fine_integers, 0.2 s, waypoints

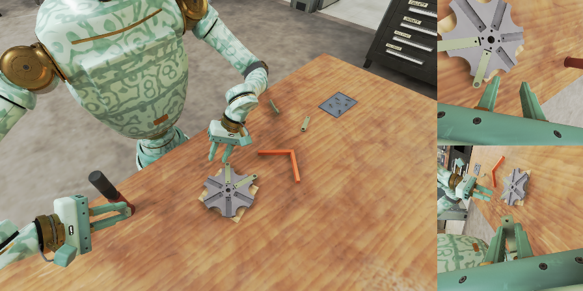R 449 -251 223, -1 81 -59, 58 -48 -66, 17. L 421 54 119, -3 -47 -88, -49 -77 42, 35. Base. Camera 772 -174 712, -51 34 -79, 63 77 -7
44918,-25095,22272,-21144,-6820,-3310,1688,42130,5381,11882,25738,-6833,1318,3487,0,0,0

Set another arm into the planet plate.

46828,-20691,25057,-20170,-3739,-2199,0,42575,3082,14662,23196,-4921,1518,3987,6,-9,1
